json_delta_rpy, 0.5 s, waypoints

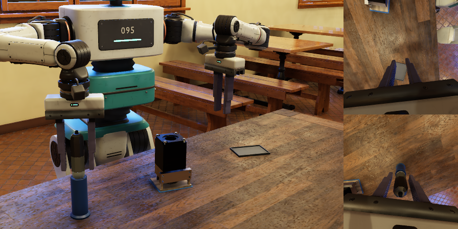R 510 -332 894, 0 0 -100, -42 -91 0, 52. L 401 200 927, 0 0 -100, -100 -9 0, 30. Base. Camera 1440 -697 1311, -79 54 -29, 56 83 2

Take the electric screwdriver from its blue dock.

{"right": {"position": {"x": -0.1, "y": 0.0, "z": 0.0}, "rotation": {"roll": 0.0, "pitch": -0.1, "yaw": 0.0}, "grip": 0.00}, "left": {"position": {"x": -0.1, "y": 0.0, "z": 0.0}}}
